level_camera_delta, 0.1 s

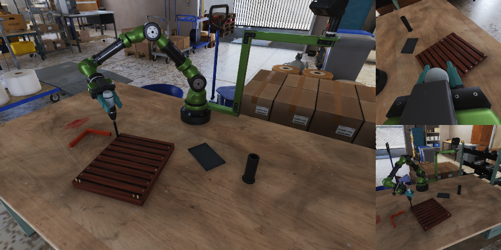R -298 385 727, 58 56 -59, -71 0 -70, 41. Camera 586, 0 54 84, 100 -1 0

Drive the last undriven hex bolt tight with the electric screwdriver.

R500501499500500500490
